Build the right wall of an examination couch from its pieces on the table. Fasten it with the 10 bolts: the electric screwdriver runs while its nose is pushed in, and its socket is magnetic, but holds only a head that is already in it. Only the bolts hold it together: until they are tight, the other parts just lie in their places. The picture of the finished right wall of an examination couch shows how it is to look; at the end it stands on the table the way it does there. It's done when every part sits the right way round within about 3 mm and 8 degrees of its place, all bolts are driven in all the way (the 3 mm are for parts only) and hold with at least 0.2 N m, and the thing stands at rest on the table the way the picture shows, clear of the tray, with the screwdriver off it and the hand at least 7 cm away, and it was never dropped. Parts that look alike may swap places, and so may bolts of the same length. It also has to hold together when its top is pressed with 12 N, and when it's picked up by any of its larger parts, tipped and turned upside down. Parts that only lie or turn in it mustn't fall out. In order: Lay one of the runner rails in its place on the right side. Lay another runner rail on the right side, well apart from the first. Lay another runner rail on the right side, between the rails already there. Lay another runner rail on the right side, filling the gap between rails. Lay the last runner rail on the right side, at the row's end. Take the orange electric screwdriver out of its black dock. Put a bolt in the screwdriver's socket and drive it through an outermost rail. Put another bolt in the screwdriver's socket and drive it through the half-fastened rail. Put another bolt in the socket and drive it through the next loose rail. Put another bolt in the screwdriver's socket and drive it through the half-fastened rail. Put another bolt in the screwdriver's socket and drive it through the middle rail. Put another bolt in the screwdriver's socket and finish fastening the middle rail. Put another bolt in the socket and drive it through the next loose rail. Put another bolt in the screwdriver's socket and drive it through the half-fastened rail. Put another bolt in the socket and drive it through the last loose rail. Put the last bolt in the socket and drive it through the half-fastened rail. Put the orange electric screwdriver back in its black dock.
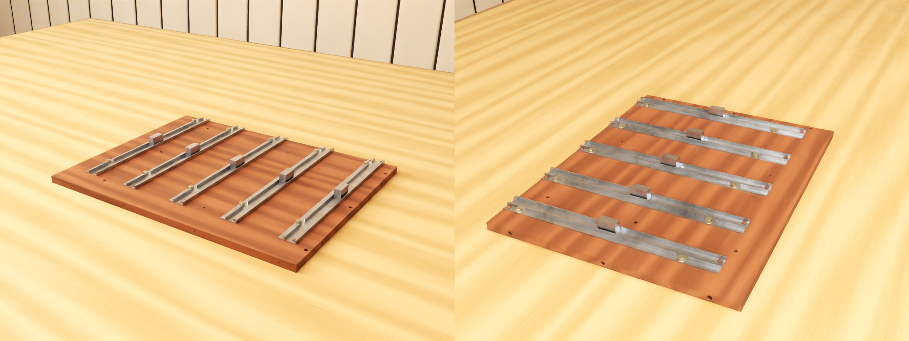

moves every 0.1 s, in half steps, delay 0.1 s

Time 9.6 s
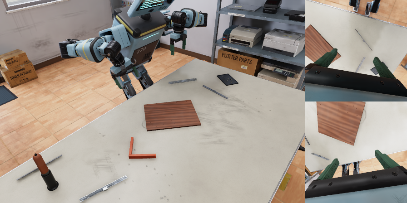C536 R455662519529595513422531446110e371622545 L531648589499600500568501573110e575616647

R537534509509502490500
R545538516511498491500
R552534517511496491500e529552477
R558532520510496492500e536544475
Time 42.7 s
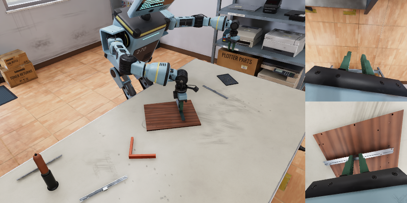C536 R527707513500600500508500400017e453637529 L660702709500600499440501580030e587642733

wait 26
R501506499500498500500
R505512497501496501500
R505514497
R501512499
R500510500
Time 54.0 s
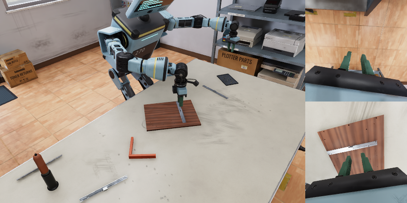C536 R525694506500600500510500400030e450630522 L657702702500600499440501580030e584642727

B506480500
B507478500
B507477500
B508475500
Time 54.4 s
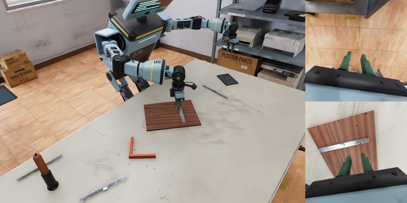C536 R520694495500600500510500400030e445630513 L652702692500600499440501580030e580642718

B509473500
B509471500
B510469500
B510468500
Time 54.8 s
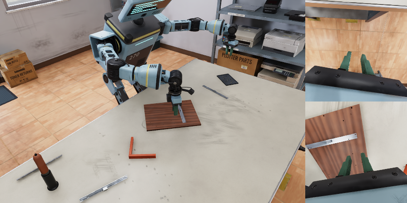C536 R514694483500600500510500400030e440630501 L646702679500600499440501580030e574642706

B511467501
B511466501
B511464500
B511463500
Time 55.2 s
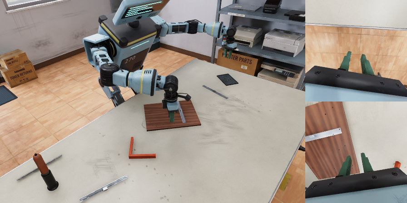C536 R508694471500600500510500400030e433630487 L640702667500600499440501580030e567642691

B512463500
B512462500
B513461500
B513461500
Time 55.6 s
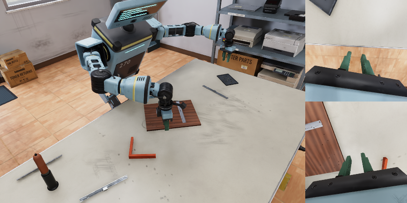C536 R500694455500600500510500400030e425630471 L632702651500600499440501580030e559642676

B513460500
B512460500
B512460500
B513460500
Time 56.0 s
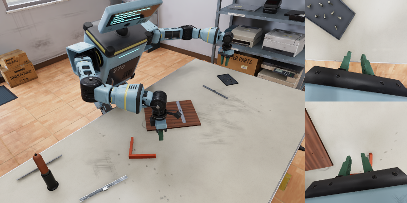C536 R492694438500600500510500400030e417630454 L624702634500600499440501580030e551642659

B513460500
B513461500
B512461500
B512462500
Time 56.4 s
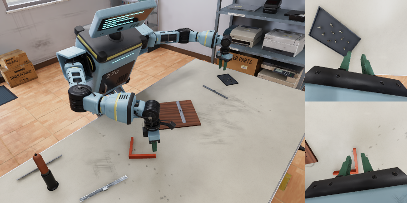C536 R483694419500600500510500400030e409630438 L615702616500600499440501580030e543642642

B512463500
B512463501
B511464501
B511465500
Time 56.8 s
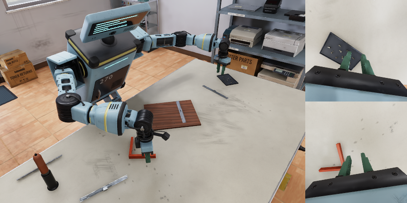C536 R476694404500600500510500401030e402630422 L608702601500600499440501580030e536642627

B511467500
B510468500
B510470500
B509471500
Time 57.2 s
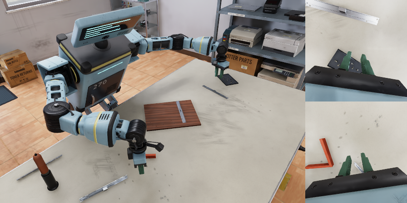C536 R470694391500600500510500401030e396630409 L601701588500600499440501580030e529642614

B509473500
B508474500
B507476500
B507478500
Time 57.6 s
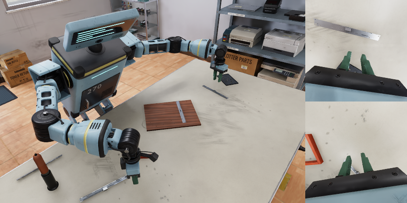C536 R465694382500600500510500401030e390630398 L597702578500600499440501580030e524642603

B507480500
B506482500
B505485500
B504487500
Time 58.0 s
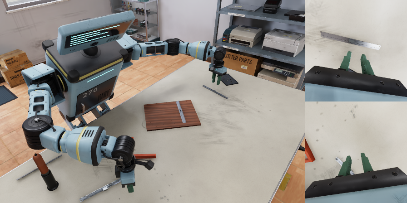C536 R462694374500600500510500401030e387630390 L593702571500600499440501580030e521642595

B503489500
B503491500
B502493500
B501495500
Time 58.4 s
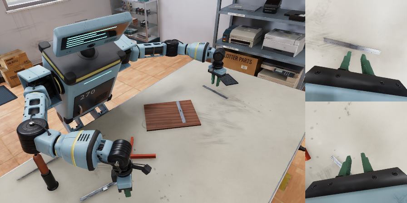C536 R460694370500600500510500401030e385630386 L591702567500600499440501580030e519642591

hold
hold
hold
hold
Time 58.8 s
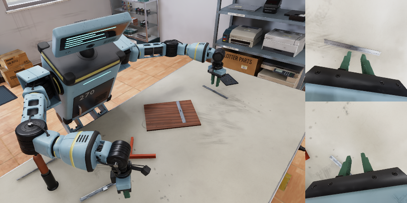C536 R460694370500600500510500401030e385630386 L591702567500600499440501580030e518642591

hold
hold
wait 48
L500502497
L500512492
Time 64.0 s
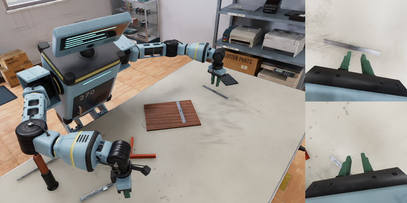C536 R460694370500600500510500401030e385630386 L591702566500600499440501580030e518642591

L501522487
L501534484
L501542487
L500538492
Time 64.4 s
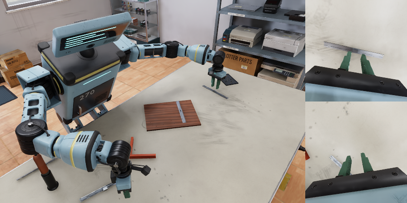C536 R460694370500600500510500401030e385630386 L591707564500600499440501580030e519645588

L500526497
L500512500
L500504500
hold
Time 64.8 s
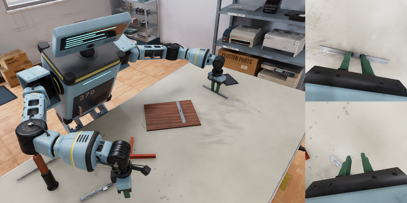C536 R460694370500600500510500401030e385630386 L591712563500600499440501580030e519646588

L500500500500502500470
hold
hold
hold
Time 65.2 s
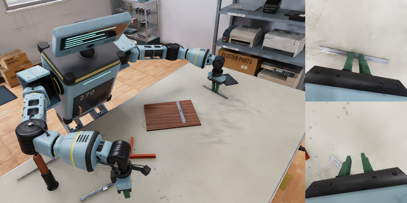C536 R460694370500600500510500401030e385630386 L591712563500600499441501581017e519646588

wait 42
R496500496500504500495
R484502488499514501500
R469504478497524503500
R454506467499530504500
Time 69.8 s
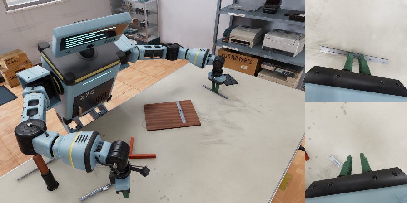C536 R457694368499600499503499400025e382630385 L591712563500600499441501581017e519646588

R442506456499536504500
R429508450496538504500
R422510446496536504500e446496489
R420512442496536504500
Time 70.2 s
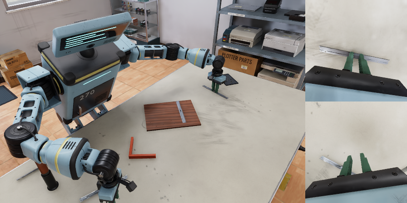C536 R444696358496600498476497403025e372631382 L591712563500600499441501581017e519646588

R420510439496538504500
R419512441496538504500
R420510442495536503500
R422510440495536503500e462498498
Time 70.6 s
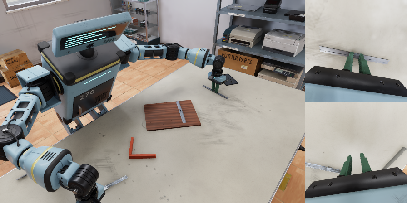C536 R424698344492600496447492415025e361632381 L591712563500600499441501581017e519646588

R420508439495538503500
R420508439495538503500
R420512442495536503500
R423510445493536505500
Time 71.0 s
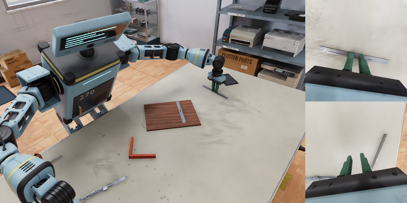C536 R409700332489599496428489432025e354633381 L591712563500600499441501581017e519646588

R432508450492536503500
R444510458493532502500e492500500
R456512468493528502500
R471512479495522503500
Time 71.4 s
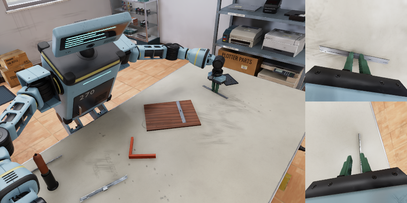C536 R395703321485599494413484453025e352634381 L591712563500600499441501581017e519646588

R482510487496514502500
hold
R499502499500502500500
hold
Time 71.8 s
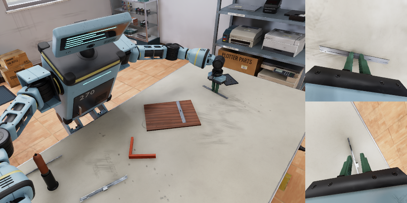C536 R392704319484598493409482462025e352634381 L591712563500600499441501581017e519646588

hold
hold
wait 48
R503502500500500497491
R506508500505500488500
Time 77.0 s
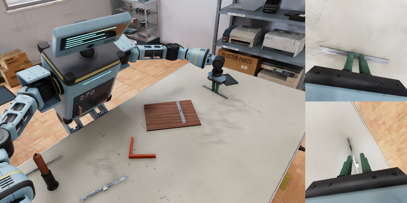C536 R392704319484598493409483462023e352635381 L591712563500600499441501581017e519646588

R510518501509500481500
R508528500509500478500
R508532500508500483500
R503528500504502490500
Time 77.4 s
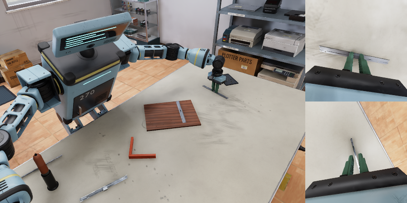C536 R394709319497600499408497461016e352638381 L591712563500600499441501581017e519646588

R503520500
R500510500500500500500
R500502500
hold
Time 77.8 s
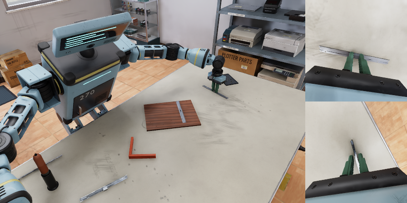C536 R394712319500600500408500462016e352640382 L591712563500600499441501581017e519646588

R500500500500500500484
hold
hold
hold
